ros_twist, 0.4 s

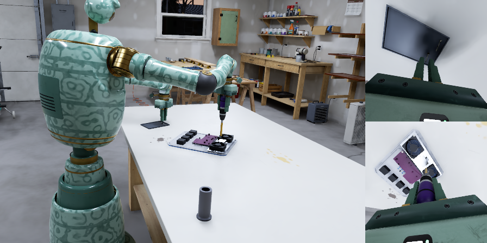R 502 -421 203, 0 1 -100, -7 -100 -1, 32. L 562 37 40, -1 0 -100, 100 2 -1, 12. Base. Camera -716 -1223 557, 72 63 -28, 66 -75 4

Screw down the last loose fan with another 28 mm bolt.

right_twist: {linear: {x: 0.002, y: -0.001, z: 0.002}, angular: {x: 0.00, y: 0.00, z: 0.00}}
right_gripper: {position: 0.000}
left_twist: {linear: {x: 0.003, y: -0.002, z: -0.003}, angular: {x: 0.00, y: 0.00, z: -0.10}}
left_gripper: {position: 0.012}
cmd_vel: {linear: {x: 0.000, y: 0.000}, angular: {z: 0.000}}
